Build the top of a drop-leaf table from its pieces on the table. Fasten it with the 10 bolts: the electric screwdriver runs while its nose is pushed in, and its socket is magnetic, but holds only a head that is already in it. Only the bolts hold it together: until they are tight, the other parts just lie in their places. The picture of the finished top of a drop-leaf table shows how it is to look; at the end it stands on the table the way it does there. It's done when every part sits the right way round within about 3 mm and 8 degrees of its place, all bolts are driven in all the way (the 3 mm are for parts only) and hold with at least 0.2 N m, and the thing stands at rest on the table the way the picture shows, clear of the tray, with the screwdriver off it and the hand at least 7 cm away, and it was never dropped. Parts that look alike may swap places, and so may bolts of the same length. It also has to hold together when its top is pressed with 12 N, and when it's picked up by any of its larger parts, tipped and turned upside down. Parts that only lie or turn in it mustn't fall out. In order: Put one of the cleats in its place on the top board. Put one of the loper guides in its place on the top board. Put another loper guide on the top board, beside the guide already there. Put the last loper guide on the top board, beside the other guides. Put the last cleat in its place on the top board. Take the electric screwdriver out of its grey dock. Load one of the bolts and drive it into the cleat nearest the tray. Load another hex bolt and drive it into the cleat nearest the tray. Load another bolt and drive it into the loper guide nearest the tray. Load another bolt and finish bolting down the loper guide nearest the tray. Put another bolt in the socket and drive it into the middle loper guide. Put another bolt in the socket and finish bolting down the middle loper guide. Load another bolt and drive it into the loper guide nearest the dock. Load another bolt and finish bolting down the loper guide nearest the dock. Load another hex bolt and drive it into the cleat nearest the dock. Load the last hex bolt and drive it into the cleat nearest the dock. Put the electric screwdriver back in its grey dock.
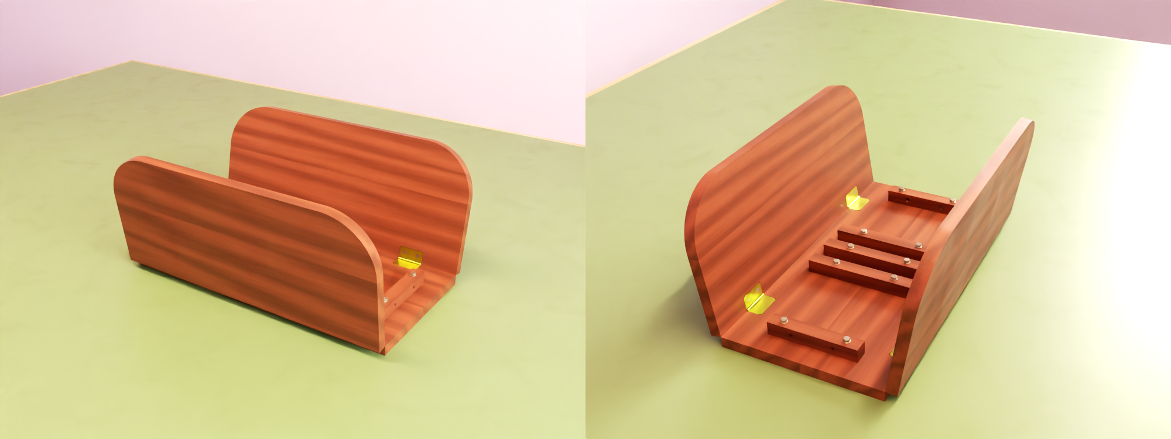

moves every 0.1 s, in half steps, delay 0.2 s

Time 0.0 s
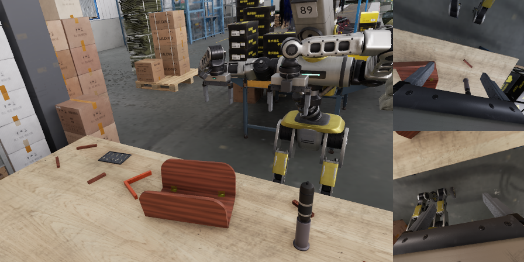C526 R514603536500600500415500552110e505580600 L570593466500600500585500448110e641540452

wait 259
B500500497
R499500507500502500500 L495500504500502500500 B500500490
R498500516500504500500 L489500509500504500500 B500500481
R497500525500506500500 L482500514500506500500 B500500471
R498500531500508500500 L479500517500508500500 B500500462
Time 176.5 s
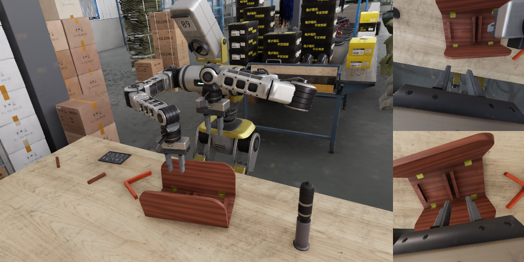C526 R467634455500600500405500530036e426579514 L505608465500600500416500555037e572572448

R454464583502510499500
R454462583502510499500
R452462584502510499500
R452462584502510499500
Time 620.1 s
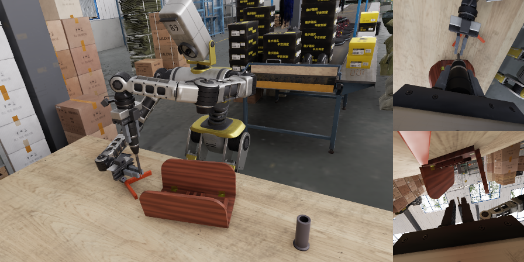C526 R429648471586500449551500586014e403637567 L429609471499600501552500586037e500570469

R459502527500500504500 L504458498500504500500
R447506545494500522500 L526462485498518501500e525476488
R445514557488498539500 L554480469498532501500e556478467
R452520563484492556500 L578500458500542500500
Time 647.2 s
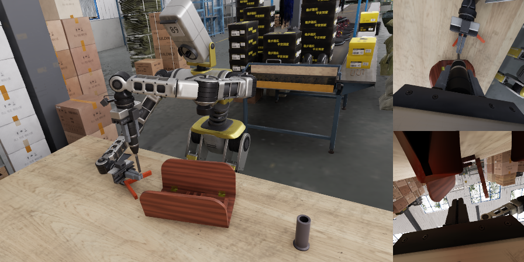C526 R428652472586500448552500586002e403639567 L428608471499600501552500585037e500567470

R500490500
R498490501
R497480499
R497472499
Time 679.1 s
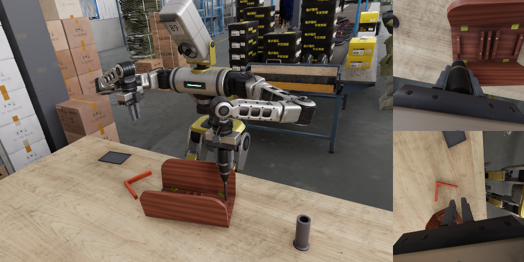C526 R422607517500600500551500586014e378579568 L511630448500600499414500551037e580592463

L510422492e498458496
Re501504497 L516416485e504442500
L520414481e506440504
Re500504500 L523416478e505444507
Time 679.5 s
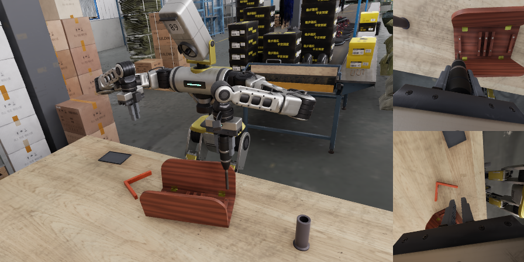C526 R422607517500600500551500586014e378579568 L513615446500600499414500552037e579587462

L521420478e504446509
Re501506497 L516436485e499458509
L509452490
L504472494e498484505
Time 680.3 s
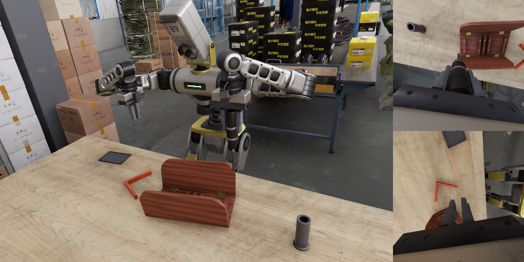C526 R422607517500600500551500586014e378581567 L519594441500600500414500552037e580570464

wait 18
L503498497500502500500
L517502482500510500500e512496508
Re499492503 L534508467500520500500
L551512451501528502500e525510514
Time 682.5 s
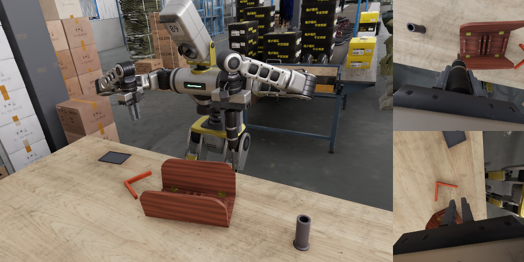C526 R422607517500600500551500586014e378581567 L519594440500600499415500552037e580570464

Re501498502 L564518440500536500500
L568522434500538500500
L568516434500538500500e516506508
L568516434499540498500
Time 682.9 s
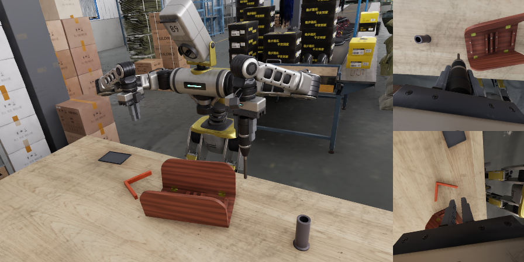C526 R423608517500600500551500586014e378581567 L529598430500600500427500568037e584572466

L568518434497540499500
L568520434498538501500
L568518434500538500500
L566516434500540500500
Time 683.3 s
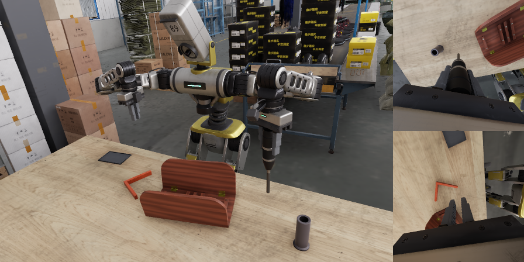C526 R422607517500600500551500586014e378579568 L544602415500600500450500587037e587574468

L563514436497538499500
L551510449497530499500
L535506464499522498500
L517502482
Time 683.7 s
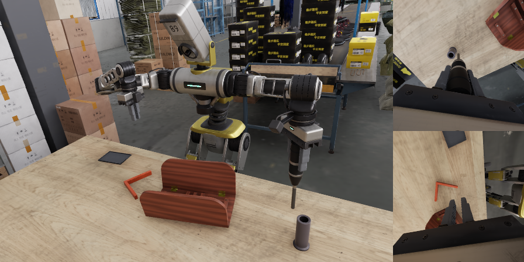C526 R422607517500600500551500586014e378579568 L559606401499600500477500597037e583574465

hold
hold
hold
hold
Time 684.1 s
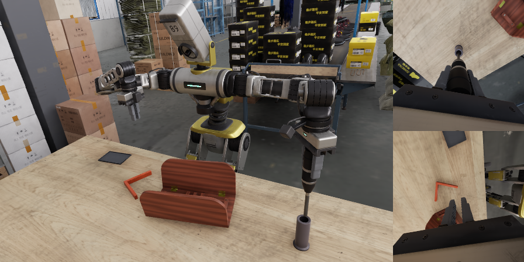C526 R422607517500600500551500586014e378579568 L564608396500600500487500599037e580573464

hold
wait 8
L498510501
L498532501
L499552503
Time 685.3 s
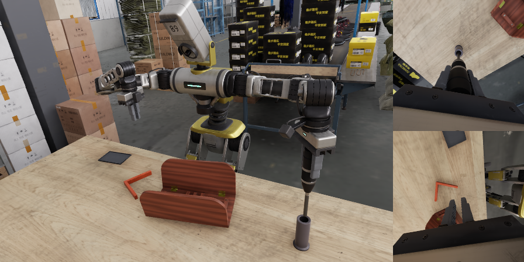C526 R422607517500600500551500586014e378579568 L564608396500600500486500599037e580573464

L500566500
L500572500
L499572503
L501562502
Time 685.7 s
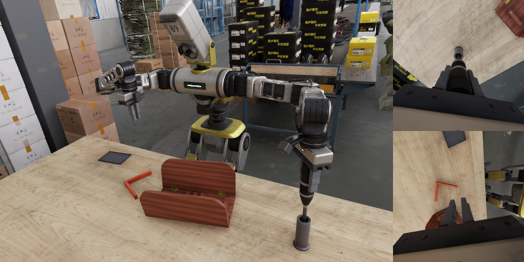C526 R422607517500600500551500586014e378579568 L563623396500600500487500599037e584579465

L500546500
L500532500
L501522502
L501512502
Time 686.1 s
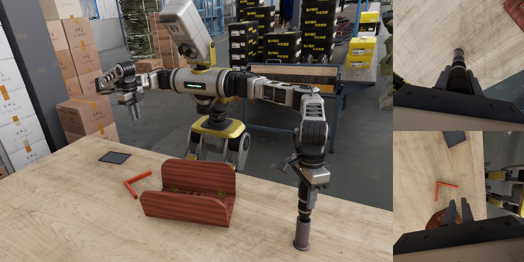C526 R422607517500600500551500586014e378579568 L563634396500600500486500599037e585582465

L500502500
hold
hold
hold
hold
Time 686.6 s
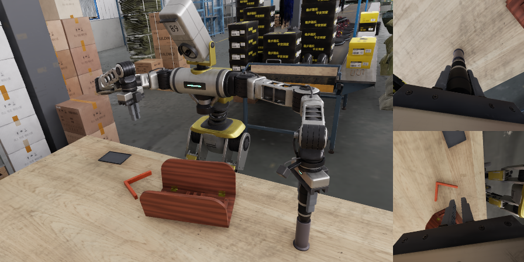C526 R422607517500600500551500586014e378579568 L564636396500600500486500599037e585583465

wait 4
L500504500501502502523
hold
L500502500500500500500
hold
hold
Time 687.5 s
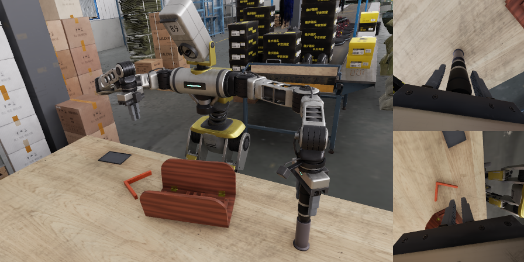C526 R422607517500600500551500586014e378579568 L564637396500600500487500599060e585583465

L500500500
hold
L500484500
L500462500500500500505
L498440501e497476499
Re501504497 L498428501
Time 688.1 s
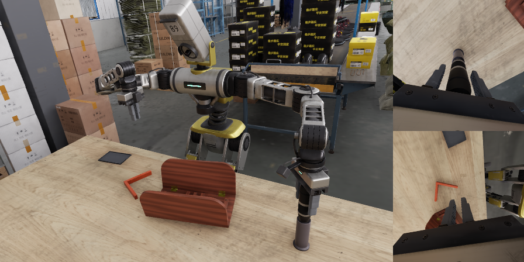C526 R422607517500600500551500586014e378579568 L564635397500600500487500599060e585583465

L500424500e490474497
L503426501
L502434499
L502454499500500500503
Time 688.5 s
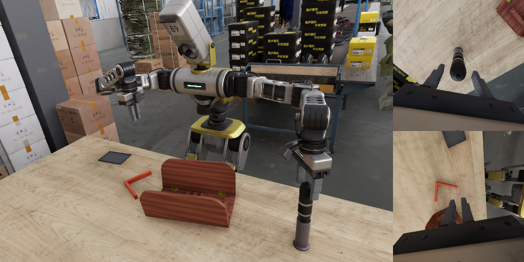C526 R422608517500600500551500586014e378580568 L564621397500600500487500599065e584578465

L497474499
L500490500500500500496
hold
hold
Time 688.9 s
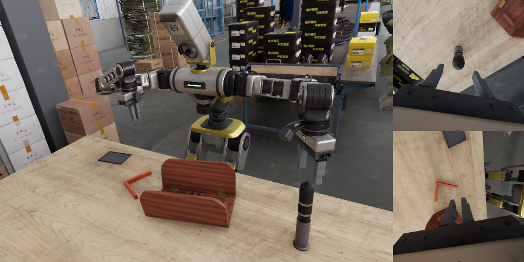C526 R422607517500600500551500586014e378579568 L563610397499600500487500599068e581574464

hold
hold
hold
hold
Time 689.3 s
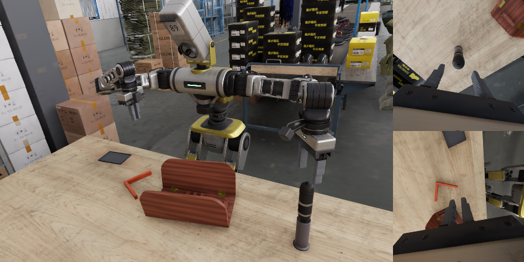C526 R422607517500600500551500586014e378579568 L564609397499600500487500599064e581574464

hold
hold
hold
hold
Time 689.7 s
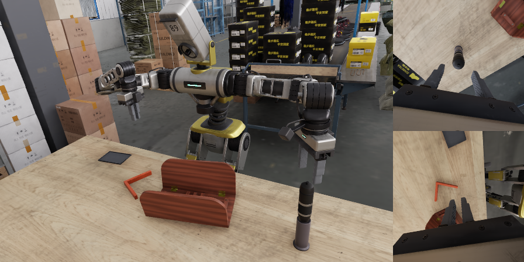C526 R422607517500600500551500586014e378579568 L564609397500600500487500599064e581574464

done
